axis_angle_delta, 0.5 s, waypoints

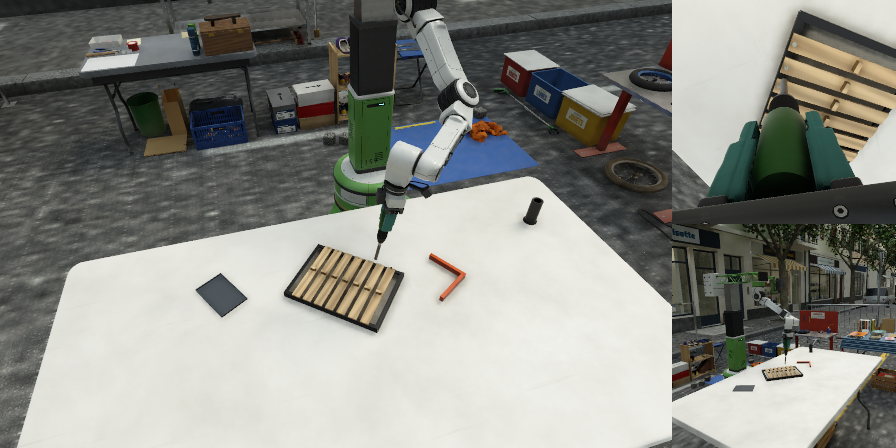R 850 -259 210, -3 -15 -99, 98 -18 0, 37. Base. Camera 1680 -601 1032, -71 16 -68, 25 97 -3

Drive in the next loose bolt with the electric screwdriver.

position: 0.2 -1.8 -0.2; rotation: 0.98 -0.21 0.00 8.4; gripper: 0.0
base: 0.0 0.0 0.0
